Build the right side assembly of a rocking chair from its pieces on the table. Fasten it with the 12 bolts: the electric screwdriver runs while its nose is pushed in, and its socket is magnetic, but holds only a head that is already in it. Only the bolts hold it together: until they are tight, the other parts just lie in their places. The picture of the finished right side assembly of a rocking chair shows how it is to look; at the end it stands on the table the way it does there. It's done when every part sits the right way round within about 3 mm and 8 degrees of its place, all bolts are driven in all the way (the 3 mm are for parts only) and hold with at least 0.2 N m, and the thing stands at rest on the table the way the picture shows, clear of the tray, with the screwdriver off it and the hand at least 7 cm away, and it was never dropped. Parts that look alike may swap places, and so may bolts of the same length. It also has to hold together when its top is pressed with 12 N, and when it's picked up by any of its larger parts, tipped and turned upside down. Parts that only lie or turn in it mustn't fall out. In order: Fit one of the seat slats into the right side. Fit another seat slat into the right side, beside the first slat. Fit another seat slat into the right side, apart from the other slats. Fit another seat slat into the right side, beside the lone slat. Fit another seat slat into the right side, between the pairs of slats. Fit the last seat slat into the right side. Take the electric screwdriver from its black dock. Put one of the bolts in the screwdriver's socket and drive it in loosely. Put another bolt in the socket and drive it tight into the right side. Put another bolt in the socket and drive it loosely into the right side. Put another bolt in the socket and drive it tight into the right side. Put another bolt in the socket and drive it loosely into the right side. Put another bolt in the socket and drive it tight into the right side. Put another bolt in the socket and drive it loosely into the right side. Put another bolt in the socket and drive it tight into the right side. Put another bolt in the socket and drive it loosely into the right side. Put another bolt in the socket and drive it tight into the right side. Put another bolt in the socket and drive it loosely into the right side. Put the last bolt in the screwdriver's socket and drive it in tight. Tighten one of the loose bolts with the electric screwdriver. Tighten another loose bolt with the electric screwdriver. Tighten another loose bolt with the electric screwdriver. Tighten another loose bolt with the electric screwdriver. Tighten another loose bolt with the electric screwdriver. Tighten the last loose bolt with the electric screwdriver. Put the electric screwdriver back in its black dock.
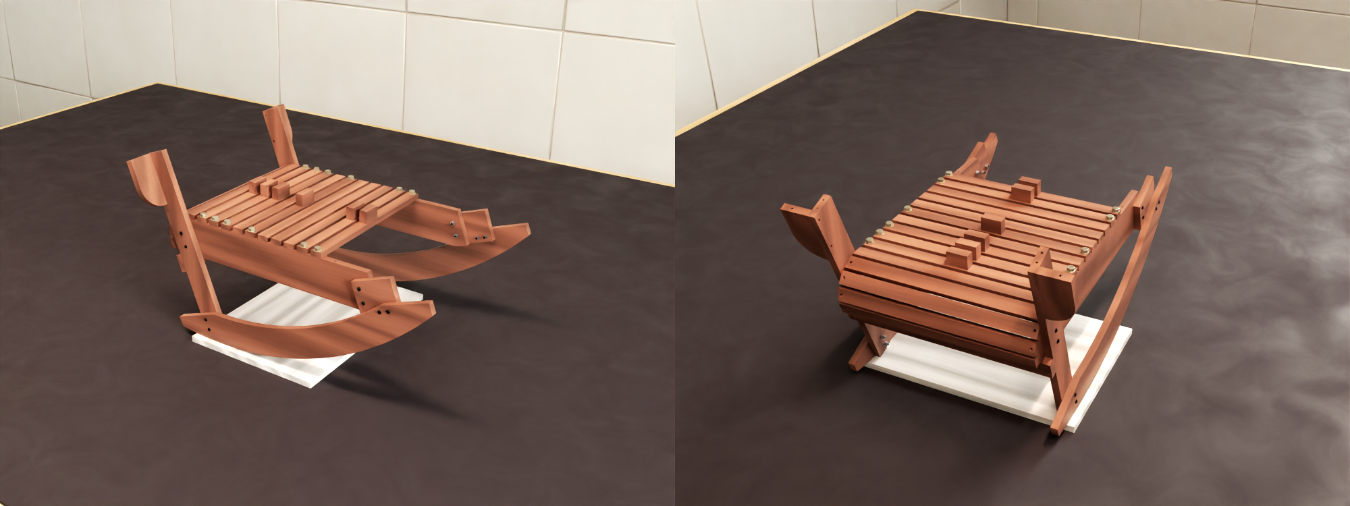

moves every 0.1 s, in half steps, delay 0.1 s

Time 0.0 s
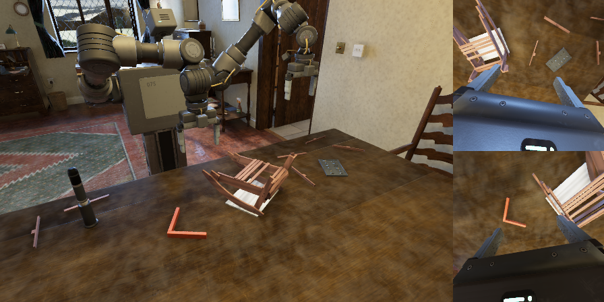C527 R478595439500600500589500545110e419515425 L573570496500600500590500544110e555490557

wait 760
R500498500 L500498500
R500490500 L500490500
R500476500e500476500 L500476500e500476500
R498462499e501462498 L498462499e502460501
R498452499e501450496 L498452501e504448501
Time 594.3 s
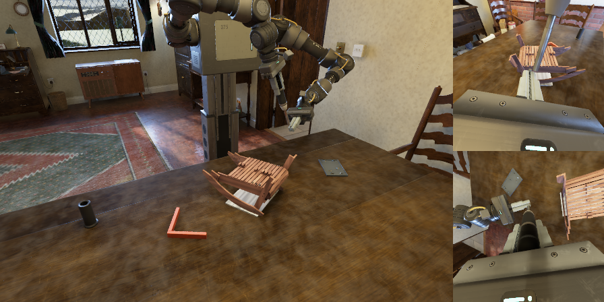C527 R553564495535593510446529421031e472481470 L569605497450535421422522559002e649557589

L494498513
L495498511
L495496505
hold
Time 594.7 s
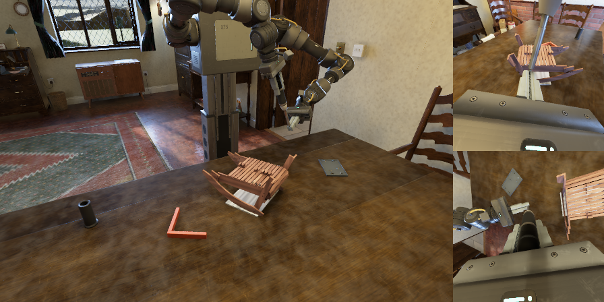C527 R553564495535593510446529421031e472481470 L568605499450535421422522559002e649558590

L498496499
L498496499
hold
L498496501502504501500
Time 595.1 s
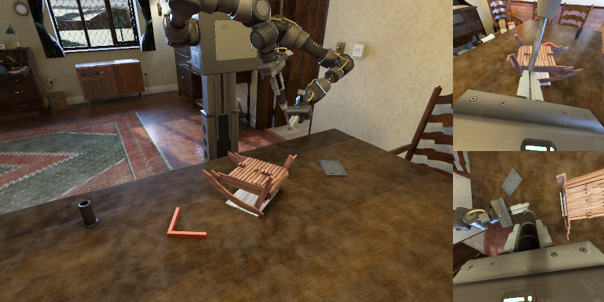C527 R553564494535593510446529421031e472481470 L567604499450535421422522559002e649558590

L498496501508518502500
L498496501511532505500
L498496499513540506500e517450463
L498498499515540504500
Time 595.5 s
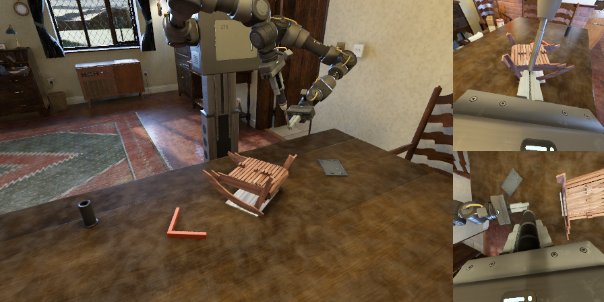C527 R553563495535593510446529421031e472481470 L567604499438538431432517571001e651553588

L498496499515538504500
L498496501513538504500
L498498501513538504500
L498498501513538504500
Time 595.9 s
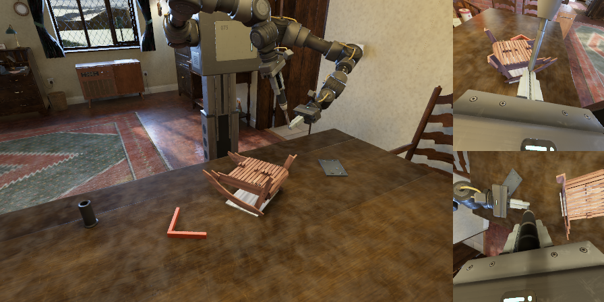C527 R553563495535593510446529421031e472481471 L567603499421542455454507588001e652545579

L498500501513538504500
L498500499513540504500
L498500499515540504500
L498500501515538504500
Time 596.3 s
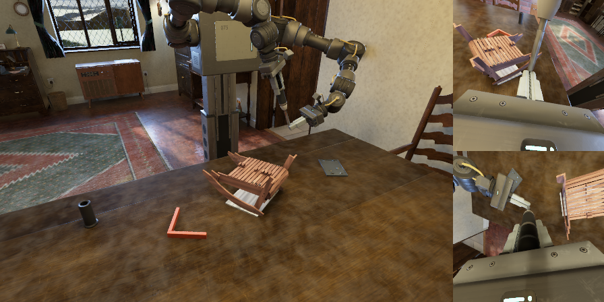C527 R553564495535593510445529421031e472481471 L567604499411542483480496598002e649540567

L498500501513538504500
L499500502513538504500
L500500500513538504500
L500502500513538504500
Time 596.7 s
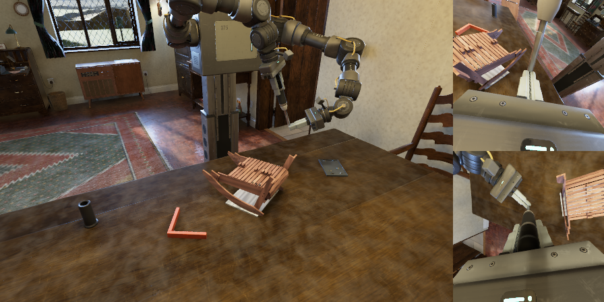C527 R553564495535593510445529421031e472481471 L567603499409539512507486599001e640536551

L499502502514540502500
L499500502512534501500
L498498501506520500500
L498498501502508501500
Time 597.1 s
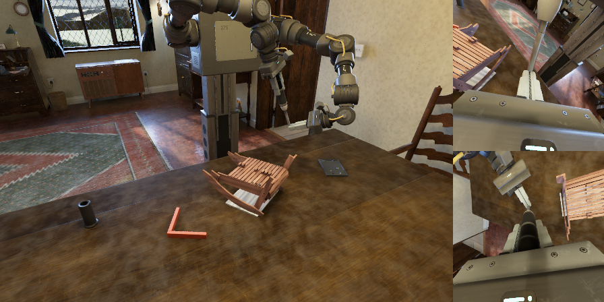C527 R553564494535593510445529421031e472481471 L567603499414535537531478592002e623532534

hold
hold
hold
hold
